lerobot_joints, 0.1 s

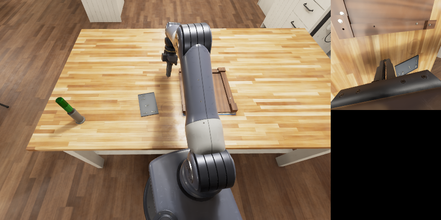R joints 5 67 44 8 89 83, 612 -14 840, -33 17 -93, -94 -4 33, 6. Torso joints 471. Base. Camera 8 138 1480, 50 -11 -86, -22 -98 0
{"j1.pos": 4.6, "j2.pos": 66.9, "j3.pos": 44.1, "j4.pos": 7.9, "j5.pos": 89.0, "j6.pos": 83.0, "grip.pos": 5, "t1.pos": 470.6, "forward.pos": 0.0, "left.pos": 0.0, "turn_left.pos": 0.0}

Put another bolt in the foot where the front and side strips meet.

{"j1.pos": 2.3, "j2.pos": 70.2, "j3.pos": 36.7, "j4.pos": -7.8, "j5.pos": 90.3, "j6.pos": 95.1, "grip.pos": 2, "t1.pos": 470.6, "forward.pos": 0.0, "left.pos": 0.1, "turn_left.pos": 0.0}
